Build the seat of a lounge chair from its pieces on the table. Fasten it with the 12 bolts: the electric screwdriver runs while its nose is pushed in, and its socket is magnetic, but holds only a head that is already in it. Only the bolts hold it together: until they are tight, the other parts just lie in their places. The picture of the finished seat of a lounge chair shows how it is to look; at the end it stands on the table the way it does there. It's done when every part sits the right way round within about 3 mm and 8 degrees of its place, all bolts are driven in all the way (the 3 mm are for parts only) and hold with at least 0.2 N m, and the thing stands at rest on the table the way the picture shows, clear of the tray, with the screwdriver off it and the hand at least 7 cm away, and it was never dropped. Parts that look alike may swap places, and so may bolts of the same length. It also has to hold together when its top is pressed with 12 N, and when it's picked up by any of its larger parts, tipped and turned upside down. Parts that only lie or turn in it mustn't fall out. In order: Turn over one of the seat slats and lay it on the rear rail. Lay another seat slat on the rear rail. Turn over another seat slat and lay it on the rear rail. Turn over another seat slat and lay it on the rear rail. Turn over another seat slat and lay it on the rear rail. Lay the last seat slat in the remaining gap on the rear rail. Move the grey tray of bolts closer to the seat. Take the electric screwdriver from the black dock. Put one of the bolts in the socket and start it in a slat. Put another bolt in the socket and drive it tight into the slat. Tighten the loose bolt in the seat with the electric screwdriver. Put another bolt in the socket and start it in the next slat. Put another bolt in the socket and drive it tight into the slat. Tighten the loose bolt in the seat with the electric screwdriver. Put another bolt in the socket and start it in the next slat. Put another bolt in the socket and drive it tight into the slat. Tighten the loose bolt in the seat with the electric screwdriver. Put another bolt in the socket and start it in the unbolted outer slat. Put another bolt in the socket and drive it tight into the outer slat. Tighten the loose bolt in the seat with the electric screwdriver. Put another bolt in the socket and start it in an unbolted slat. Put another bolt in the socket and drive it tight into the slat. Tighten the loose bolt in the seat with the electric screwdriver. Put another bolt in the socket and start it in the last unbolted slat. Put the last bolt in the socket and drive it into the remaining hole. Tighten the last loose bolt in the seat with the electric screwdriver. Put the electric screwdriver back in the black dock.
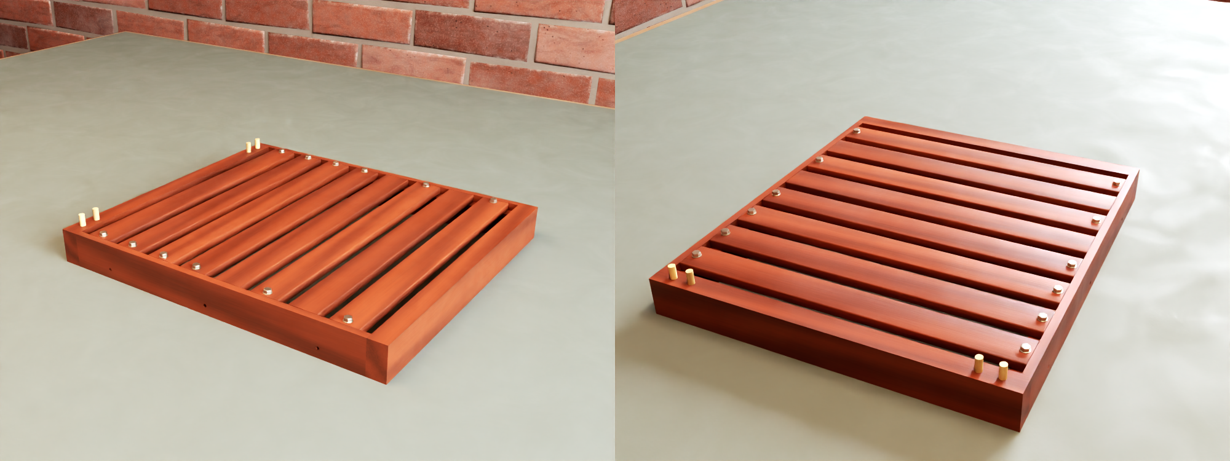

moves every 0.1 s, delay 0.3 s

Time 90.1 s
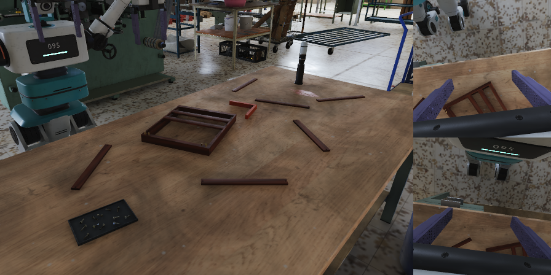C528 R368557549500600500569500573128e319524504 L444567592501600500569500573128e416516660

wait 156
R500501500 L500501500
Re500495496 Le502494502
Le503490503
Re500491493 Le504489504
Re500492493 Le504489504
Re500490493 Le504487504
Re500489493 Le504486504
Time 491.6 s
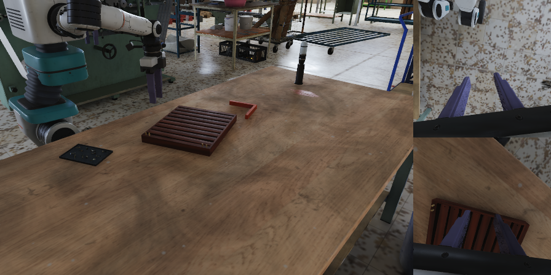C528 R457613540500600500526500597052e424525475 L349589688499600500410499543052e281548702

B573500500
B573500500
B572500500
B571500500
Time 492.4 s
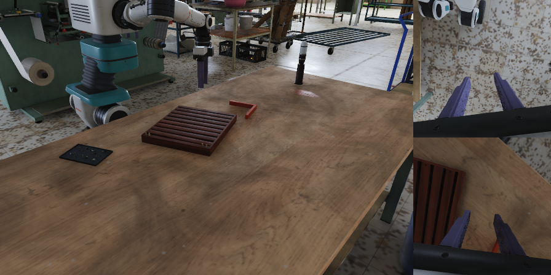C528 R502613585499600500526500597052e470525520 L395589733499600500410499543052e327548747

B558500500
B554500500
B551501500
B547501500
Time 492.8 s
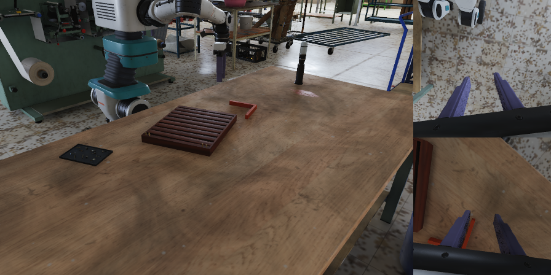C528 R523613605499600500526500597052e490525540 L415589753499600500410499543052e347548767

B542500500
B537499500
B532500500
B527500500
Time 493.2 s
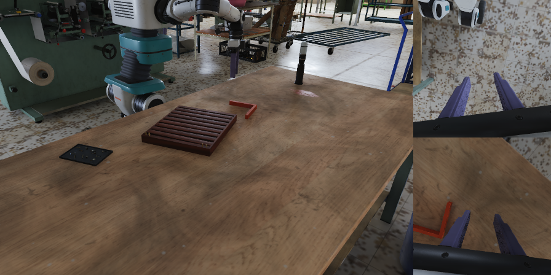C528 R539613621499600500526500597052e506525556 L431589769499600500410499543052e363548783

B522500500
B516500500
B510500500
B505500500
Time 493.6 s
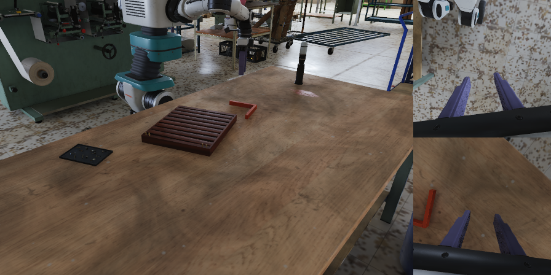C528 R549613631499600500526500597052e517525567 L442589779499600500410499543052e373548793

B501500498
R499500497500501500500 L502500499500501500500 B500500493
R498500493500502500500e494500497 L506500499500502500500 B500500486
R497500490500502500500 L510500499500502500500 B500500479
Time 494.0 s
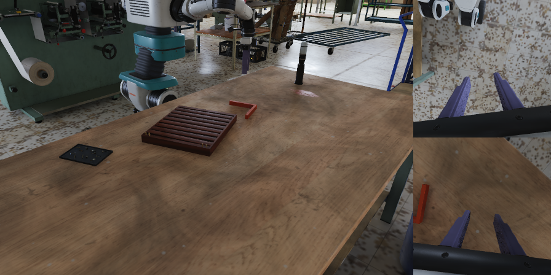C528 R553613635499600500526500597052e520525570 L445589783499600500410499543052e377548797

R496500489500503500500 L511500498500503500500 B500500472
R495500488500503500500 L511500497500503500500 B501500466
R495500488500503500500 L511500497500503500500 B501500460
R495500489500503500500 L511500497500503500500 B500500454
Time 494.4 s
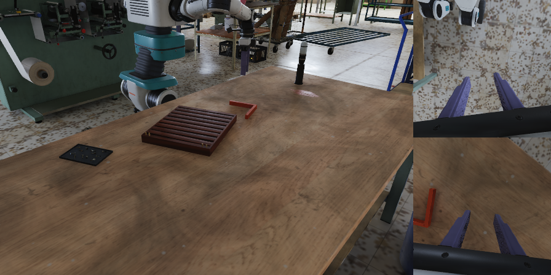C528 R550613628499600500532500595052e513525565 L452589782499600500412499548052e385548799

R494499489500503500500 L510500497501503500500 B500500448
R493500489 L510500497501502500500 B500500443
R494500491500502500500 L510500496500502500500 B500500438
R495500492500503500500 L508500495500503500500 B500500433
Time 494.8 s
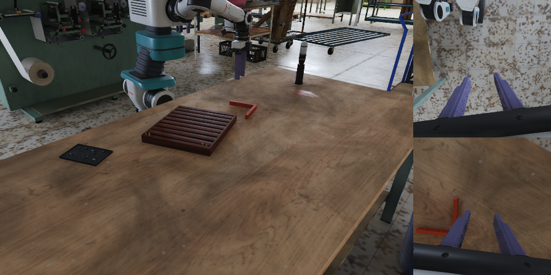C528 R542613609499600500547500588052e494522556 L470589777499600499422499562052e406549805

R494500492 L507499495 B500500429
R494500494500502500500 L506500496500502500500 B500500426
R495500495e492501501 L505500497 B500500424
R495500496500501500500 L504500497500502499500 B500500421
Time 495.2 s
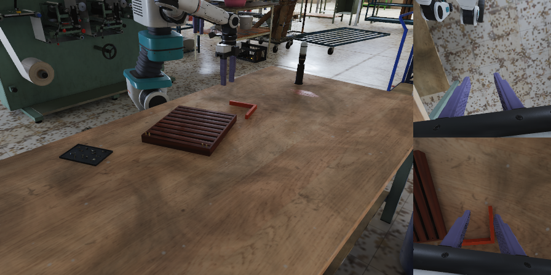C528 R525613586500600500566500575052e466519547 L493589766498600500437499578052e437549806

R495500497500501501500 L504500496 B500500419
R496500498500501501500 L503500496500501500500 B500500417
R497500498499501500500 L502500497 B500500416
R497500498 L501500498 B500500416
